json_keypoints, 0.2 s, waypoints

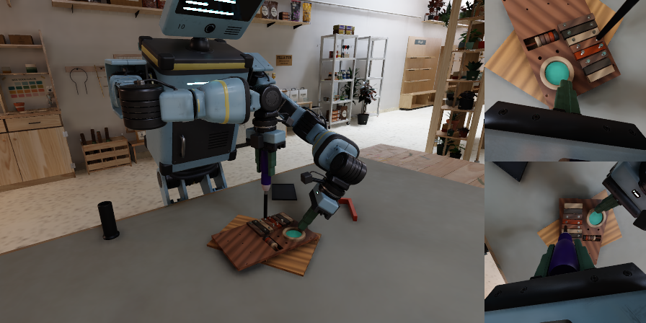R 427 20 196, -1 2 -100, 98 18 -1, 34. L 533 72 44, -34 -41 -84, -76 64 -1, 0. Base. Camera 1022 -445 472, -80 51 -31, 55 83 -3
{"right": {"points": [428.3, 17.7, 315.9, 400.5, 15.4, 196.1, 453.8, 25.2, 195.8]}, "left": {"points": [574.4, 121.8, 144.9, 525.8, 78.8, 43.5, 541.1, 65.9, 43.6]}, "base": [0.0, 0.0, 0.000]}

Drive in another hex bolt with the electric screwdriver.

{"right": {"points": [429.2, 17.7, 316.7, 408.2, 16.7, 196.8, 447.7, 24.0, 196.6]}, "left": {"points": [573.0, 122.0, 136.5, 523.9, 80.3, 34.7, 539.3, 67.3, 34.6]}, "base": [-0.1, -0.1, 0.000]}
